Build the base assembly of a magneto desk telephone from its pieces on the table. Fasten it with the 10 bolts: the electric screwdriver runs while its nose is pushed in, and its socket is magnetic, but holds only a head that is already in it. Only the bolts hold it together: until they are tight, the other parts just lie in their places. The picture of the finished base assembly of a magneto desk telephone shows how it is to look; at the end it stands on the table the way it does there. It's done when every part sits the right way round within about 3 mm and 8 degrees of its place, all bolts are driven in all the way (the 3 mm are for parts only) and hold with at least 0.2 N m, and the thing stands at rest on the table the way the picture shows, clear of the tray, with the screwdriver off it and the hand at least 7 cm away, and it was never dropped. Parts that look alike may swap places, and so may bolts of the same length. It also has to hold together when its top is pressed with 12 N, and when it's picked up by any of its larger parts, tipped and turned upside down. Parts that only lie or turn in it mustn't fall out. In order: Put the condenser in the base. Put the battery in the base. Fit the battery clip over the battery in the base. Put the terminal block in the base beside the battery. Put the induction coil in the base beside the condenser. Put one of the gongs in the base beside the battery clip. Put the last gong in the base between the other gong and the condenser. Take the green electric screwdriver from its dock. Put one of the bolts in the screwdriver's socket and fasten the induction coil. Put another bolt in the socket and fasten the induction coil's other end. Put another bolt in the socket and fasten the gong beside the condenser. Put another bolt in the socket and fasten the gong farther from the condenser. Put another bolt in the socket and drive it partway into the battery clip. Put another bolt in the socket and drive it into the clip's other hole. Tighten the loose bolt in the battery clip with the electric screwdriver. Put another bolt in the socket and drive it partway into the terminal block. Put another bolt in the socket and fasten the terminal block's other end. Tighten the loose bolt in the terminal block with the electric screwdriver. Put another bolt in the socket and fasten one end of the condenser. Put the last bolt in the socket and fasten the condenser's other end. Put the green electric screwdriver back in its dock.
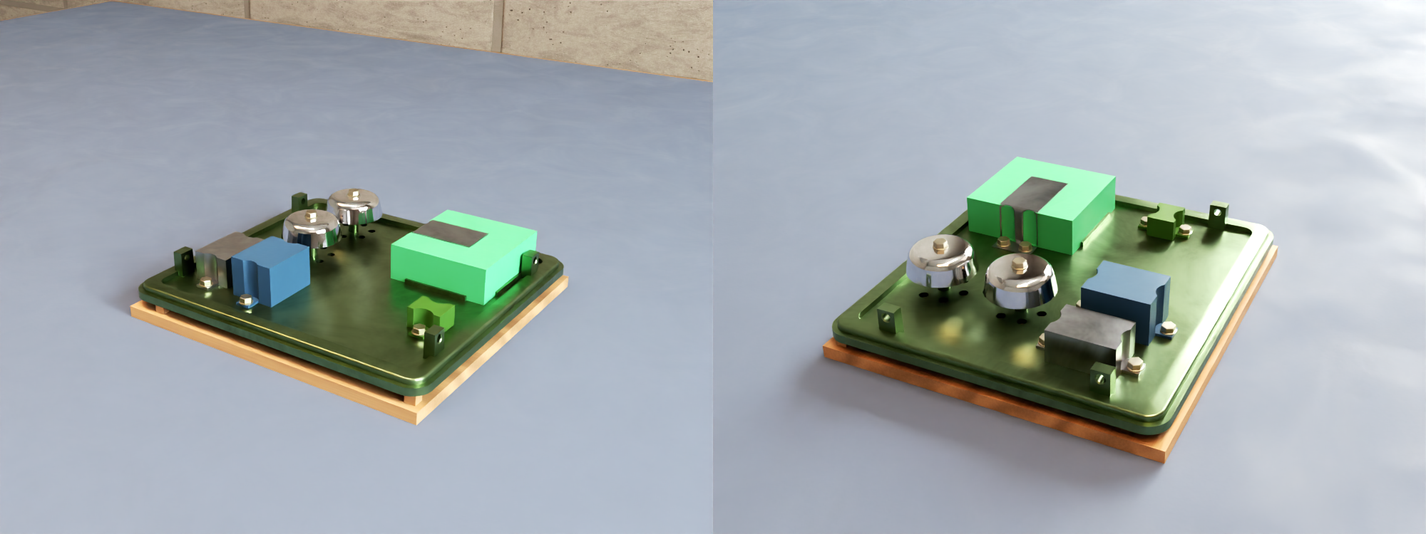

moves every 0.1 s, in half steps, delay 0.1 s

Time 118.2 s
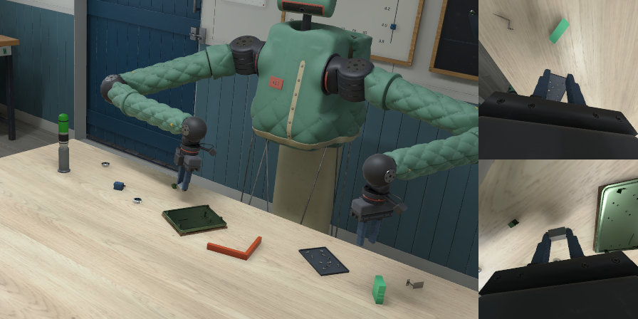C520 R471712731484599498551506414031e391653827 L606693612501600502408501461031e711621682

R576484422471502540500 L549558455498560501500
R575488425473502539500e563514352 L539560463498548501500
R566498433475502534500e557480357 L524552475500532500500
R546520454480500525500e544476394 L509538490499516498500
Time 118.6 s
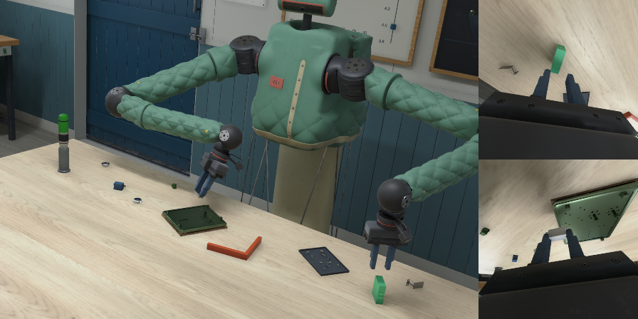C520 R487709714457588479549503413031e402657797 L616706603501600502400501499031e711623682

R522534478488500513500 L501518502
R507534497 L498502505
R501524504 L500496504498500501500
hold
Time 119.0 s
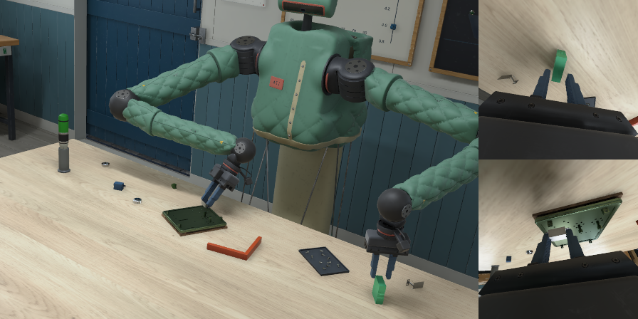C520 R491716709449582473548500412031e408655784 L616710602501600501400501503031e710624681

hold
hold
L499496503
hold
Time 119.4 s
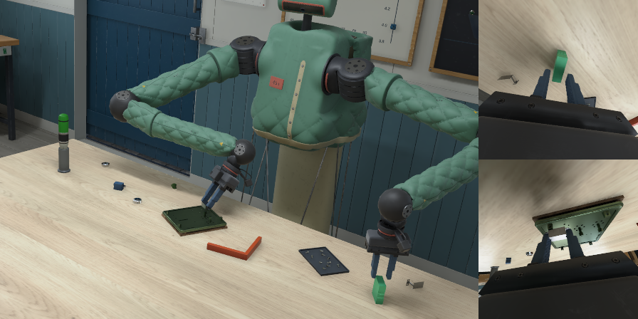C520 R491717709450582473548500412031e409656784 L616710602501600501400501503031e710624682

hold
hold
R501498502
hold
hold
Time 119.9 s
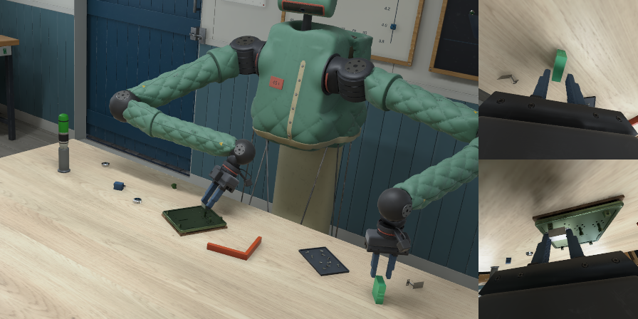C520 R491717709450582473548500412031e409656784 L616710602501600501400501503031e710624682

hold
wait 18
R497500499
R493508494
R491512493
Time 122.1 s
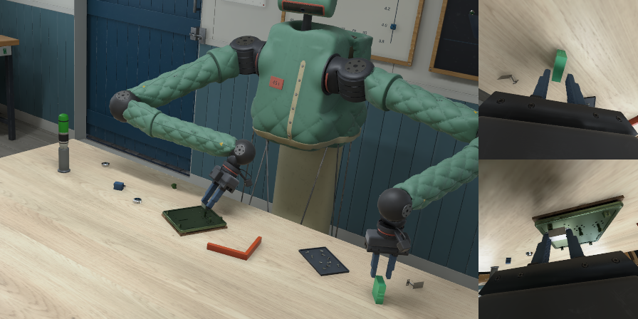C520 R491717709450582473548500412031e409657784 L616710602501600501400501503031e710624682

R494510496e504498494
R498504501
R501502502
R500502504
